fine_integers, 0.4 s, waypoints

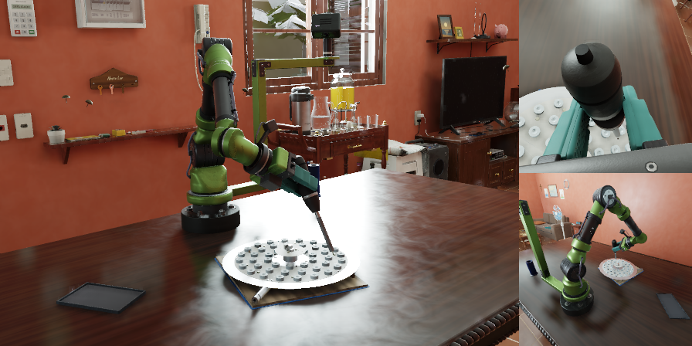R 404 0 943, 16 82 -54, 88 13 46, 36. Camera 1256 -786 1228, -77 60 -21, 62 79 -3
40351,34,94340,-13816,-20512,-12428,3631

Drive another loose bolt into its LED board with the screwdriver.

44544,1204,95672,-15160,-18711,-9962,2656
